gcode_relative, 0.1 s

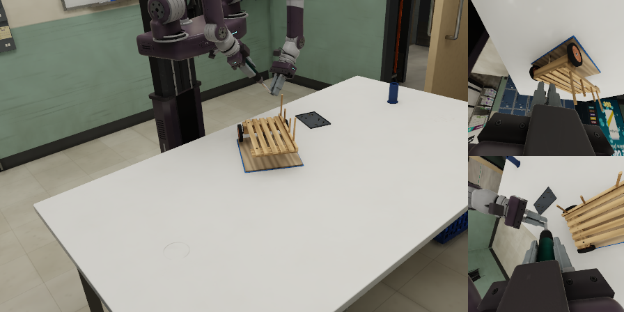R 291 -22 288, 16 62 -76, 46 -73 -50, 31. L 316 90 167, -8 -64 -76, 98 -19 6, 10. Base. Camera 1249 -1344 794, -56 68 -47, 80 60 -8

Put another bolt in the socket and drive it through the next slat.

T1 G91 G1 X-0.9 Y-2.5 Z3.1 A-0.5 B0.3 C0.0 S21.1
T2 G91 G1 X0.2 Y0.4 Z-0.4
